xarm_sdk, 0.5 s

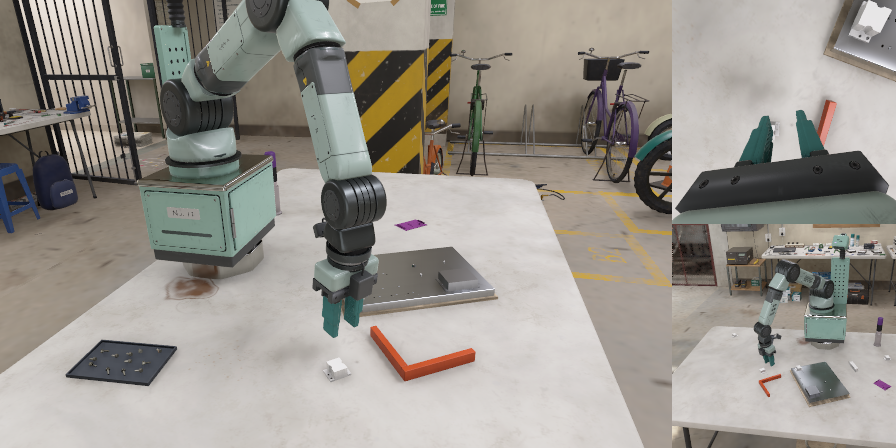R 377 -293 828, -12 8 -99, 58 82 0, 35. Camera 550 -932 1271, -25 89 -37, 97 26 -2
arm.set_servo_cartesian([377.0, -292.9, 828.2, -179.8, -8.4, 144.8])
arm.set_gripper_position(313)

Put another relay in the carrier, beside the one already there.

arm.set_servo_cartesian([379.2, -330.8, 810.5, -179.8, -0.4, 132.5])
